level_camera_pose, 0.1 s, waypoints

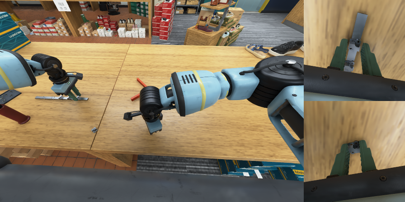R -5 464 194, -1 100 0, -37 0 93, 19. L -426 452 376, 0 100 0, -4 0 -100, 26. Base. Camera 1239, 0 80 60, 100 0 0
R499616298499600500463500593019 L394613344500600500496500400026 B500500500

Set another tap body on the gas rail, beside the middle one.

R499613299500600499463501593000 L394613344500600500495500400030
